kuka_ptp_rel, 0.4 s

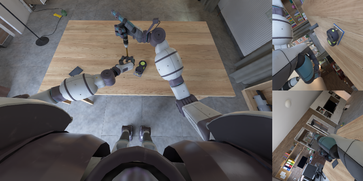R joints 35 13 -28 104 99 -57 35, 556 156 1160, -57 82 6, 82 57 -2, 0, tips 86 116 98, 31 47 81, 7 45 74. L joints 33 52 -62 121 -43 -29 -3, 606 97 945, 99 8 -9, -7 99 10, 0, tips 24 -50 133, 28 -66 135, 9 -55 83. Torso joints 550. Base. Camera 109 3 1504, 36 2 -93, 6 -100 0

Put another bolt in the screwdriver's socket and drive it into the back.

L: PTP_REL {A1 -0.06, A2 0.23, A3 0.20, A4 0.04, A5 0.02, A6 0.20, A7 0.14}
